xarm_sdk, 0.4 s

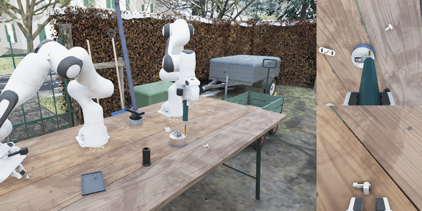R 166 -792 793, 39 48 -78, 79 -61 2, 17. L 454 8 1021, 0 -1 -100, 94 -34 0, 28. Camera 1232 -954 1387, -69 66 -30, 69 72 0
right.set_servo_cartesian([166.2, -791.6, 792.7, 178.8, -38.4, 53.0])
right.set_gripper_position(184)
left.set_servo_cartesian([454.5, 8.1, 1020.5, 179.7, 0.5, 70.1])
left.set_gripper_position(298)

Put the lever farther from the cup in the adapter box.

right.set_servo_cartesian([169.8, -788.1, 788.1, 178.6, -38.2, 53.3])
left.set_servo_cartesian([454.4, 8.2, 1021.5, 179.7, 0.5, 70.1])
left.set_gripper_position(2)
